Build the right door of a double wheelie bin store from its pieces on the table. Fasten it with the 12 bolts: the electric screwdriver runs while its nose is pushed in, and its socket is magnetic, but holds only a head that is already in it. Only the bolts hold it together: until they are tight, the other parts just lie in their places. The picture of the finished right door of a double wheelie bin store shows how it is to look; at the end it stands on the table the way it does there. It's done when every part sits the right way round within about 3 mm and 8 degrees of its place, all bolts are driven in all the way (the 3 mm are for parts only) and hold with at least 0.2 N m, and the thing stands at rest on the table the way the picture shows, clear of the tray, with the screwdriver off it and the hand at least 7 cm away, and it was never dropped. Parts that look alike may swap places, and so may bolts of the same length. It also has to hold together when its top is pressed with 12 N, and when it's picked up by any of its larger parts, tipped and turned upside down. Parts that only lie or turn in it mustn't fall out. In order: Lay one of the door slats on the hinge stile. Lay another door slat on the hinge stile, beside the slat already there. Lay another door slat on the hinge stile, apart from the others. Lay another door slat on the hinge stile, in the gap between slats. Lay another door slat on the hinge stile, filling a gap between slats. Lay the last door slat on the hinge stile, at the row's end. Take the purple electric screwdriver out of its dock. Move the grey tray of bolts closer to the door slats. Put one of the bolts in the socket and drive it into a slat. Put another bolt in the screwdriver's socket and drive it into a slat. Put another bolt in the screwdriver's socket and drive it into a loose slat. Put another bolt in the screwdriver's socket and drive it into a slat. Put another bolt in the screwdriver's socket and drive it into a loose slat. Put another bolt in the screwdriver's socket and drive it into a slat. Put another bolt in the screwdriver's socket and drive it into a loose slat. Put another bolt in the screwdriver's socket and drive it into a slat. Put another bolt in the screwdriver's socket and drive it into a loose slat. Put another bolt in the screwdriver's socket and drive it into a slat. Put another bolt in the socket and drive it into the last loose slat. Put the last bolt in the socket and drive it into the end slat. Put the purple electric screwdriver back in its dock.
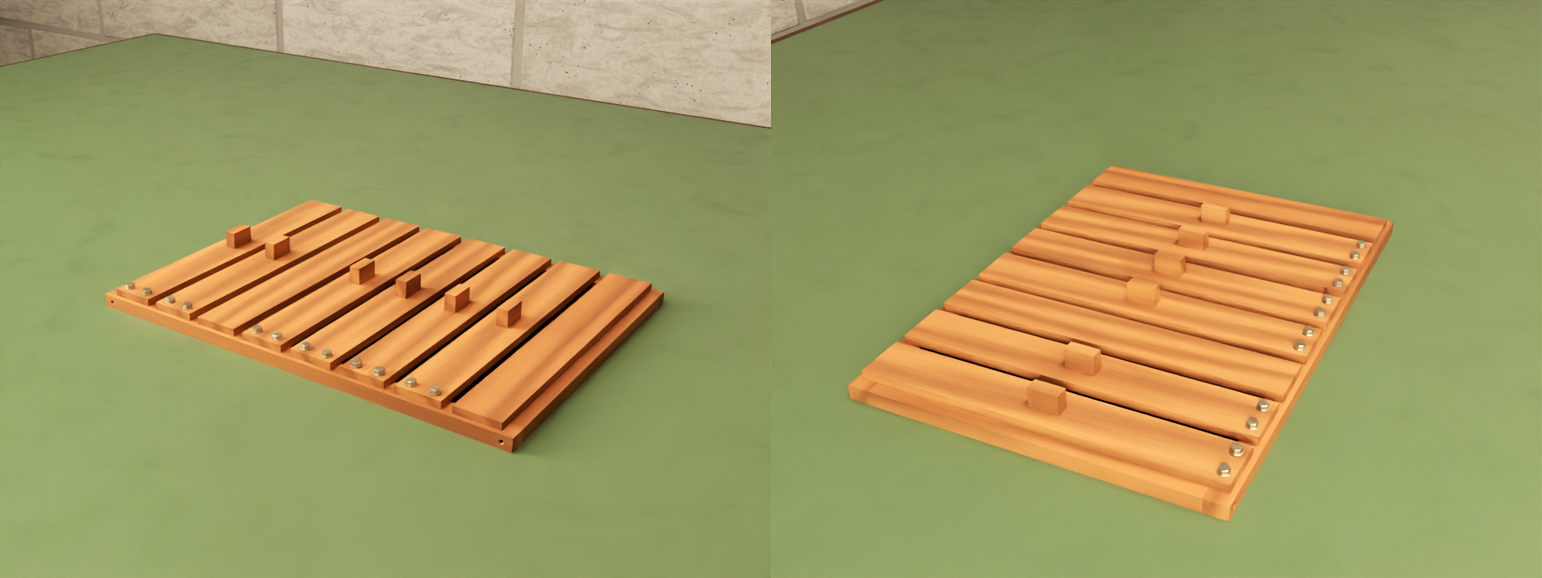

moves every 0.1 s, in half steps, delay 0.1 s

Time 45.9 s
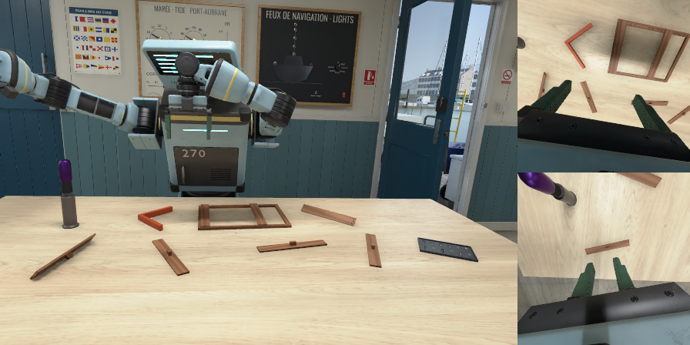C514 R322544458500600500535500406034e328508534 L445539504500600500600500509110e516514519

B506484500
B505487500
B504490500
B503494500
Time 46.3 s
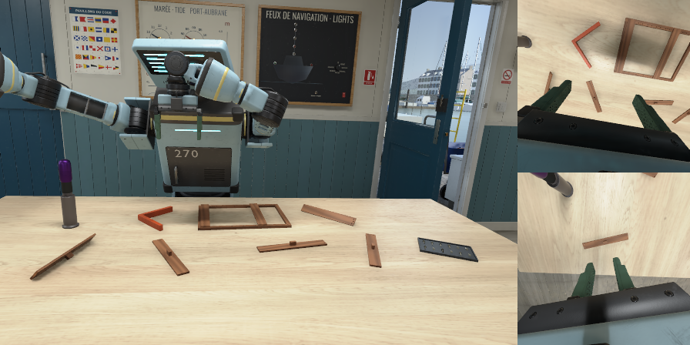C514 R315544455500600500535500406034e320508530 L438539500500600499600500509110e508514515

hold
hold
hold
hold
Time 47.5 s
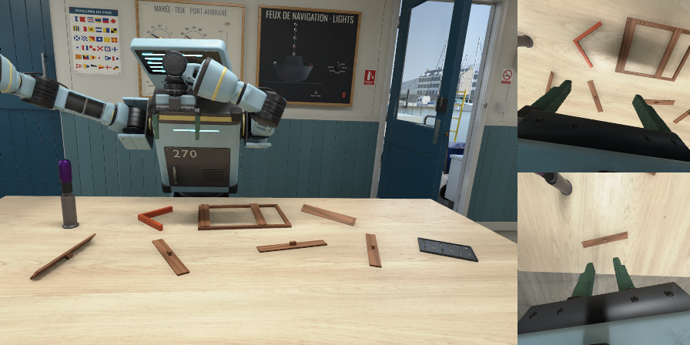C514 R315543455500600500535500406034e319508530 L438539500500600499600500509110e508514514

R500524500
R500546500
R499564498
R497574499
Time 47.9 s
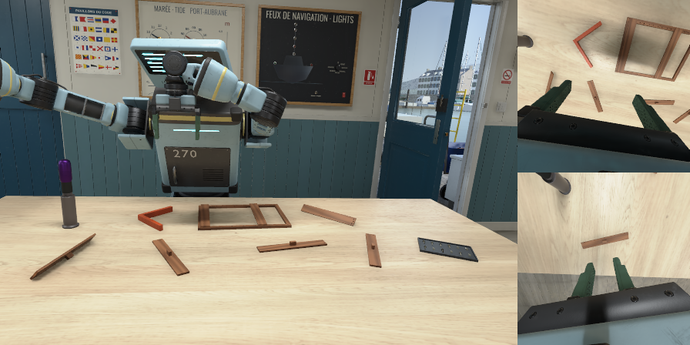C514 R315550455500600500535500406034e317512531 L438539500500600499600500509110e508514514

R500576500
R500576500e487524506
R500576500
R501574502
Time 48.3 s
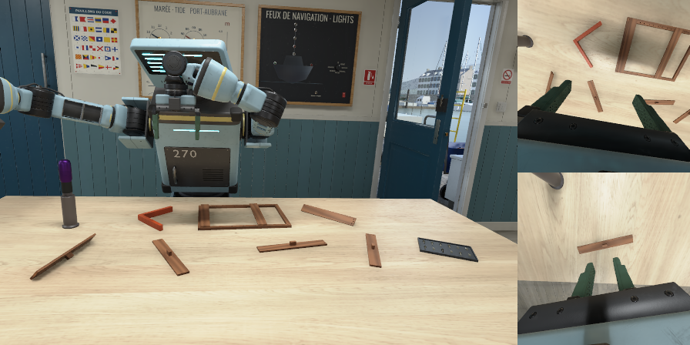C514 R315565455500600500535500406034e314516532 L438539500500600499600500509110e508514514

R501576502
R500576500
R500576500e497522499
R501568502
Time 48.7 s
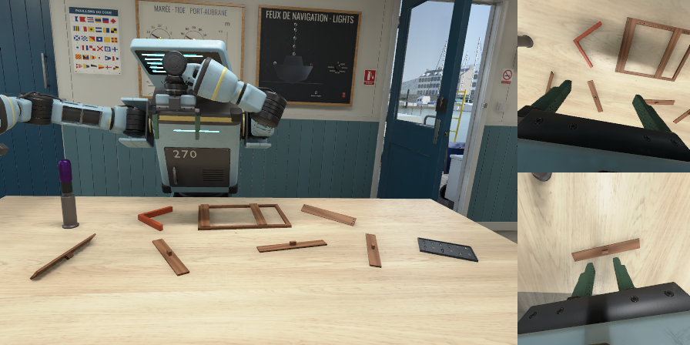C514 R315583455500600500535500406034e312524532 L438539500500600499600500509110e508514514

R501554502
R499534503
R498516501
hold
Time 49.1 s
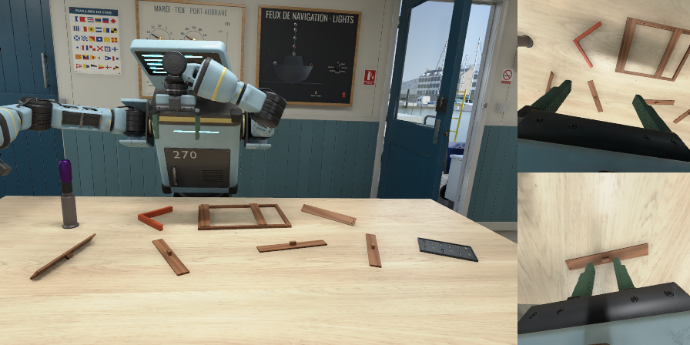C514 R315593455500600500535500406034e312526532 L438539500500600499600500509110e508514514

hold
hold
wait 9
R497506499
R495518498
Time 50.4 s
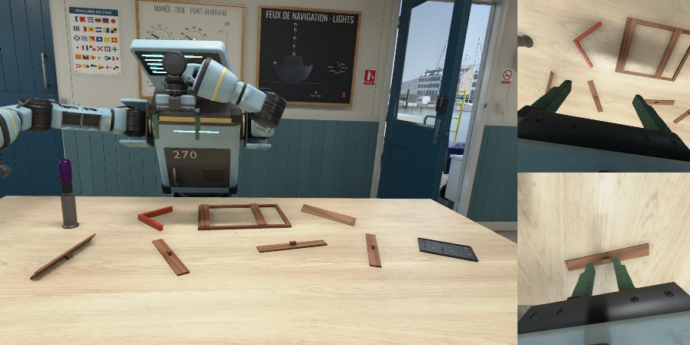C514 R315593455500600500535500406034e312527532 L438539500500600499600500509110e508514514

R491530496
R487540493500502500500
R485544492
R485542492
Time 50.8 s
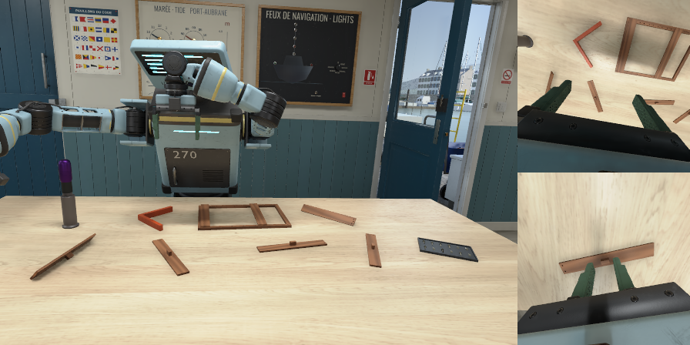C514 R312602454500600500534500406034e313530529 L438539500500600499600500509110e508514514

R491534496
R495528498
R498522501
R498516501
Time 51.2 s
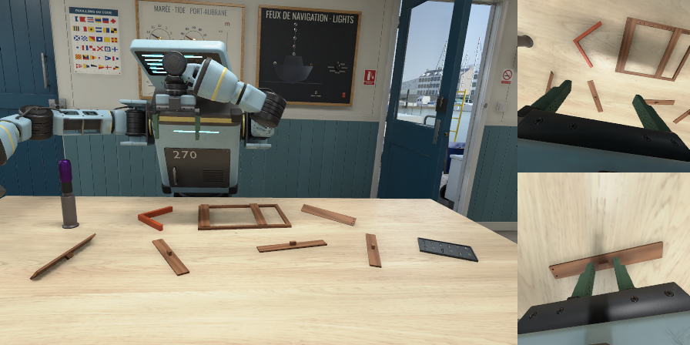C514 R311607453500600500534500406034e314533528 L438539500500600499600500509110e508514514

R500510500
hold
hold
R500500500500500500466
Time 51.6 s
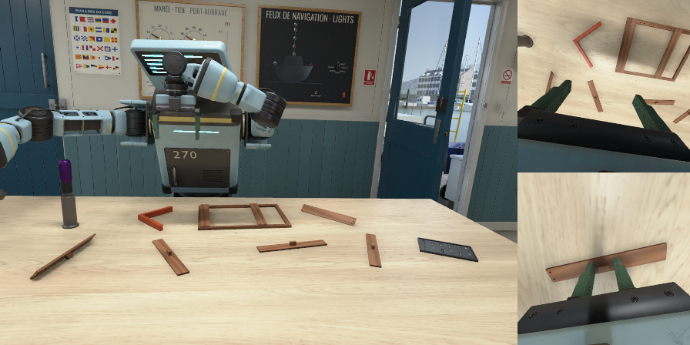C514 R311609453500600500534500406034e315534528 L438539500500600499600500509110e508514514

hold
hold
hold
hold
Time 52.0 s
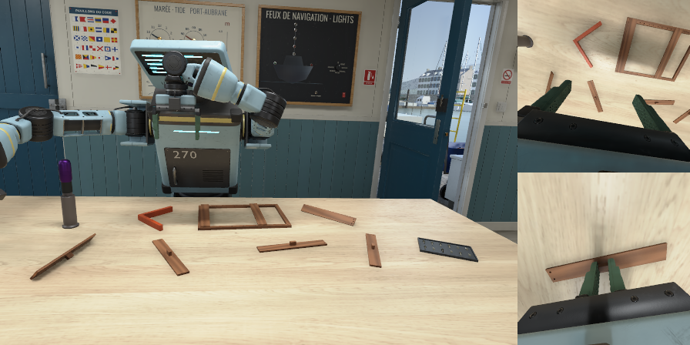C514 R311609453500600500534500406017e315534528 L438539500500600499600500509110e508514514

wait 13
L498500501
L496500504502498504500
L493502508505498506500e504500500
L490502512508498507500
L485502514509496509500e505498502
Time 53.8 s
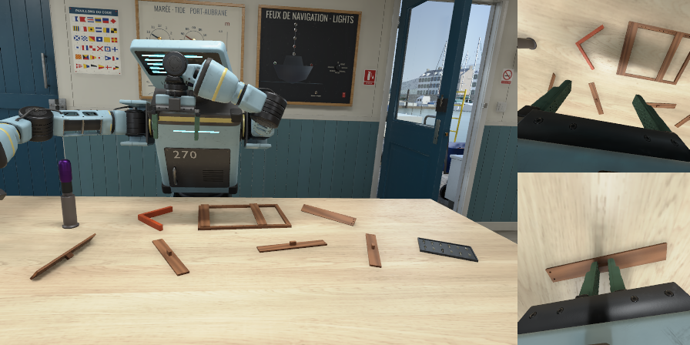C514 R311609453500600500534500406017e315534528 L437539502497600503599503511110e508515514

Re503496496 L480502519511494513500e508496503
L479500521514492515500e510496502
L478496527518492518500e512498501
R500500500 L475496530521490519500e512500501
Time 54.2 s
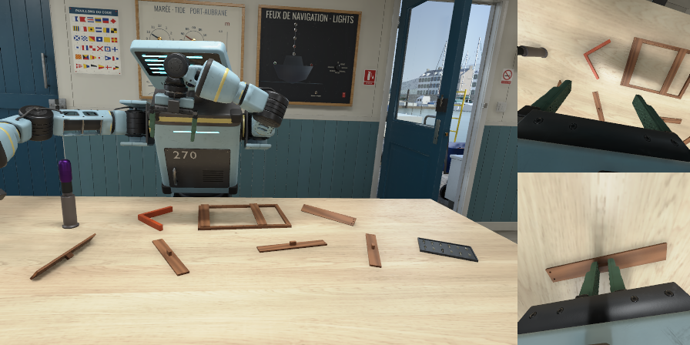C514 R311609453500600500534500406017e315533528 L433539506488599511598511516110e509514515

L470492533523486520500e512498501
L466488535526484521500e513498503
L465482538531482522500e515498504
L465476538534480523500e517500503
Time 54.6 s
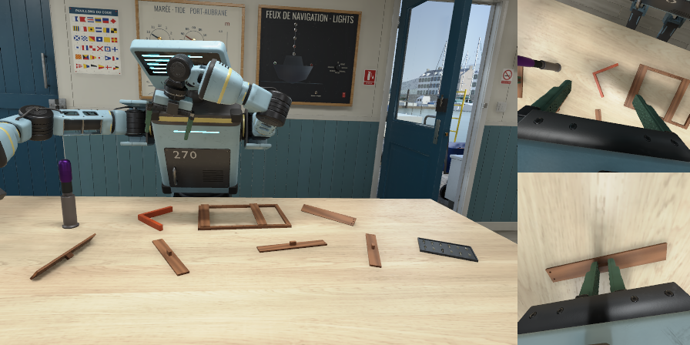C514 R311609453500600500534500406017e315534528 L425537514469591528593522531110e513514515

L463466538537478524500e519498502
L462462537543474523500e520498504
L462454532547472523500e521500503
L462446526549470522500e521502503
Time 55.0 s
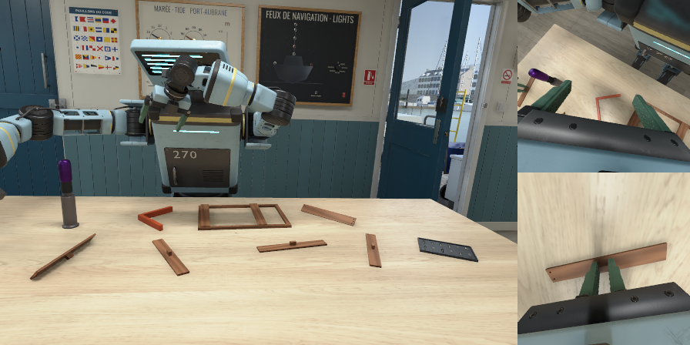C514 R311609453500600500534500406017e315533527 L418530521451575544582524552110e516513516

L462436519554466522500e523498506
L466434508560464521500e526502507
L470424497563462520500e526500507
L474418484567460518500e526496507
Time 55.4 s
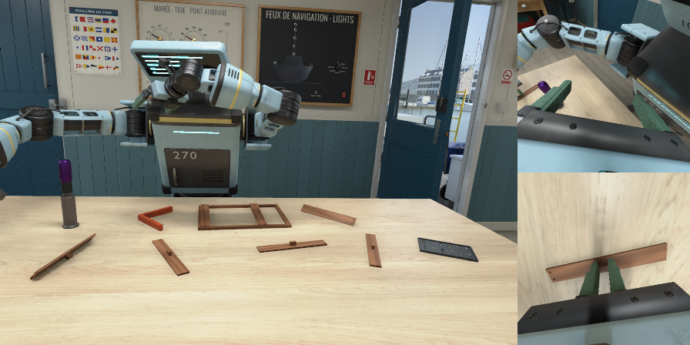C514 R311609453500600500534500406017e315533528 L409514524425541553559505580110e522512517

L479422468571458516500e529498508
L486422453576458513500e530498510
L494426438580458512500e530498510
L503432425580458513500e532498511
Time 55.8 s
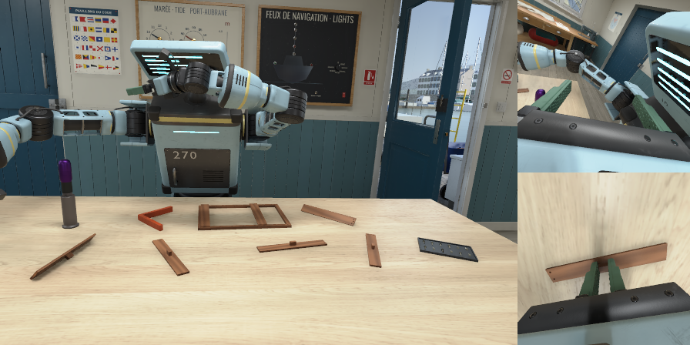C514 R311609453500600500534500406017e315533528 L406497515408506539534462586110e528511519

L514440412582456513500
L526454404586458511500e538496517
L537464399588458510500
L545476397589460512500
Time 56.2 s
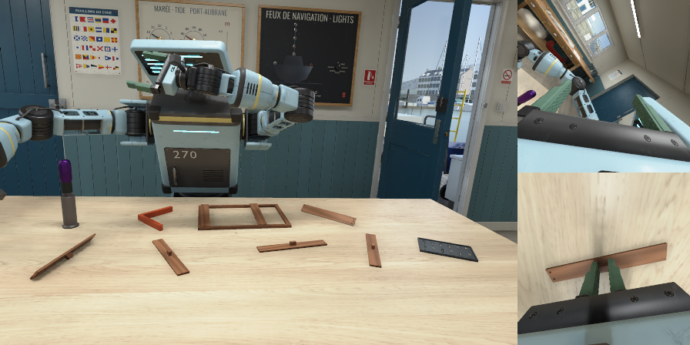C514 R311609453500600500534500406017e315533527 L410487497402485509517422560110e533510522

L555492399589460512500
L566508400591460513500
L575520409589460513500
L584536413589460513500e540488531
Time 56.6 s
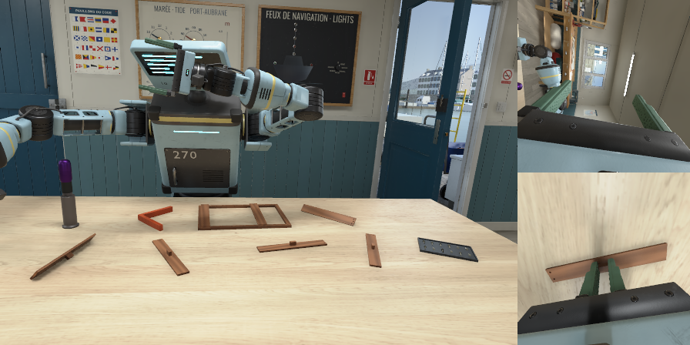C514 R311609453500600500534500406017e315533528 L423487476406484469516401502110e541509526

L593550422589458513500
L607568428594454513500
L615574445589452512500
L619578461582452508500e539488538
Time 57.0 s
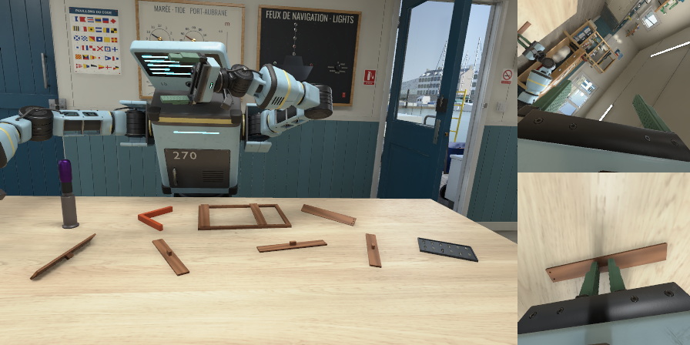C514 R311609453500600500534500406017e315534528 L443498460422508437534421449110e550508533

L623576477573452504500
L623574490565454501500
L620570503558456496500
L621562513553458494500
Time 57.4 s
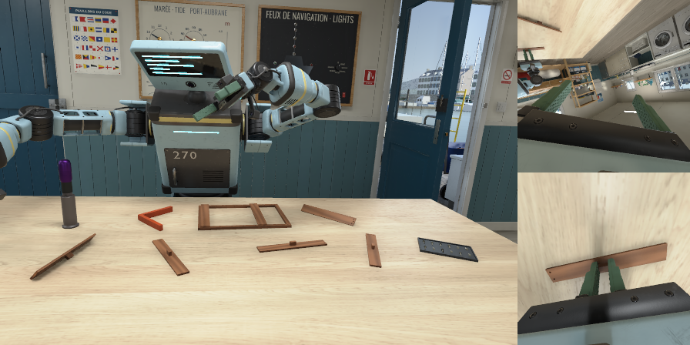C514 R311609453500600500534500406017e315533528 L470514456446542427558456432110e559507541

L617554524549462491500
L614548532546464488500
L608542538541468488500
L600536544539472489500
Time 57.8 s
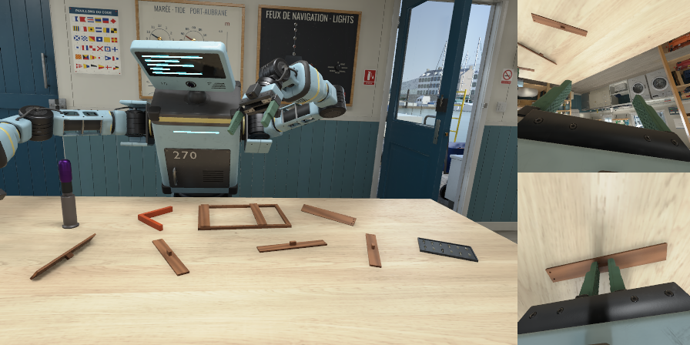C514 R311609453500600500534500406017e315533528 L497527463471572437576477439110e566507550

L595532551538474490500
L588526555536476491500
L582522557535478489500
L575518556533480490500
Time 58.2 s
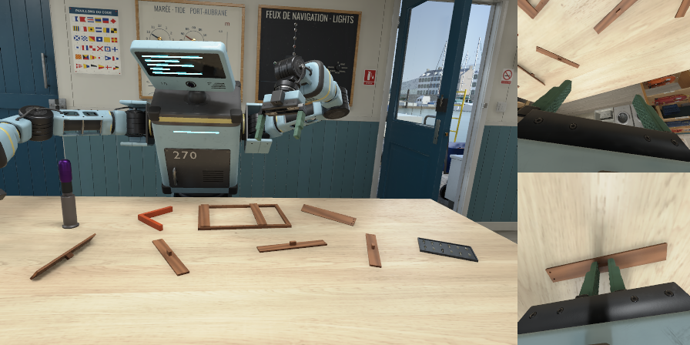C514 R311609453500600500534500406017e315533528 L516533475487588455585487449110e571508556

L566514556532482493500
L560510557530484494500
L555508555526488494500
L546506553524490495500
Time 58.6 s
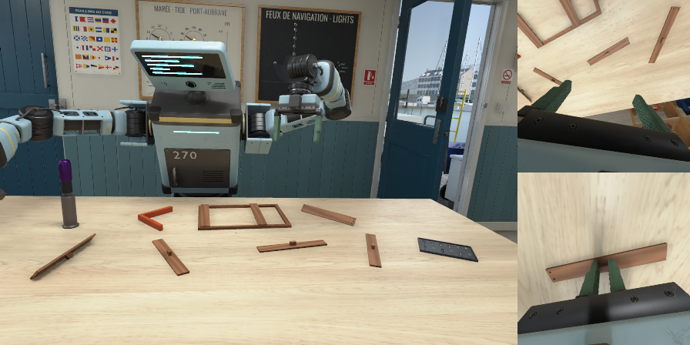C514 R311609453500600500534500406017e315533528 L530536487495596474590494457110e574510561

L542504548522490496500
L536502545521490496500
L531500540520492495500
L527498536516494496500
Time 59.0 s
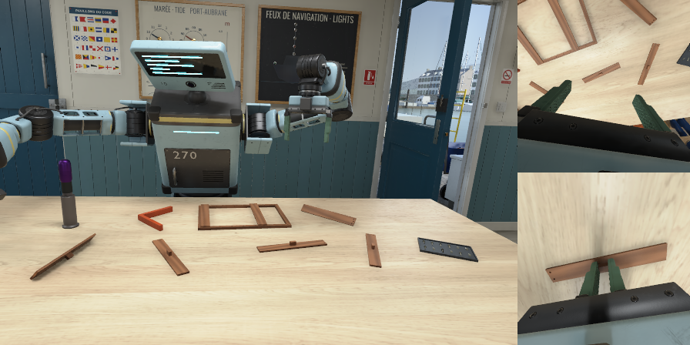C514 R311609453500600500534500406017e315533528 L538536497499599489593497463110e576511564

L522500531514496497500
L518500527513496498500
L512500519509498500500
L509498513506498499500
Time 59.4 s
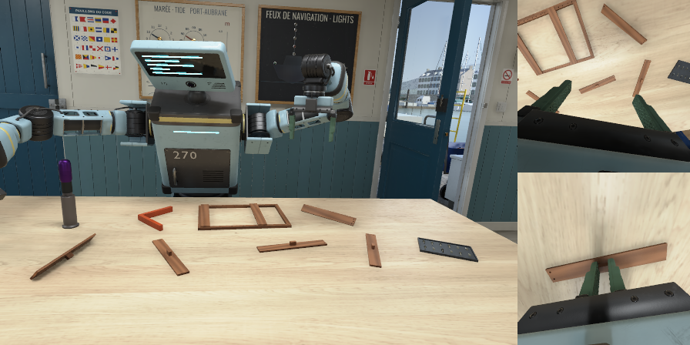C514 R311609453500600500534500406017e315533528 L541536503500600498594499465110e576511565

L505500506
L504500503
hold
L500500500
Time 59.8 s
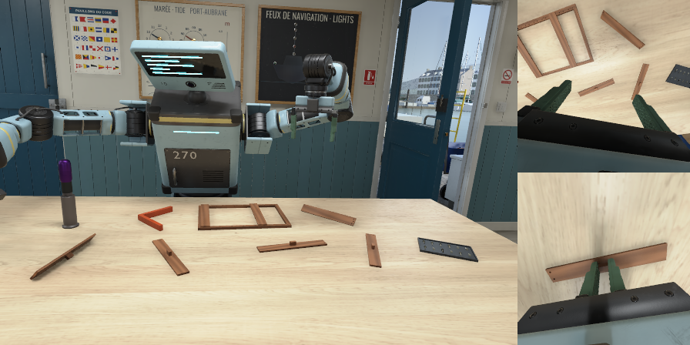C514 R311609453500600500534500406017e315533528 L542536504501600500594499466110e577511566

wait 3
R500492500
R500476500
R501458502
R504442503
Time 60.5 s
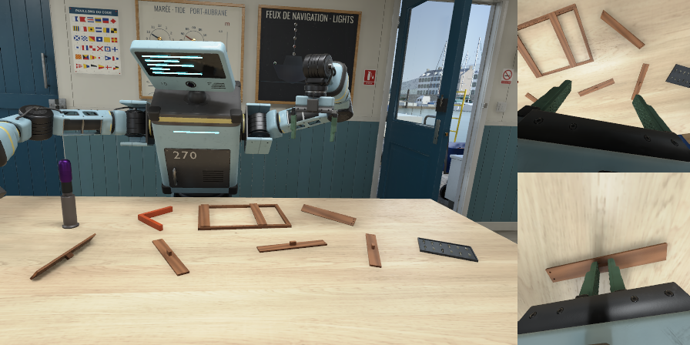C514 R311607453500600500534500406017e314533528 L542536504501600499594499466110e577512566

R511426504
R521410505502502499500e495460512
R528400511 Le501496502
R531398513500504500500e495458516
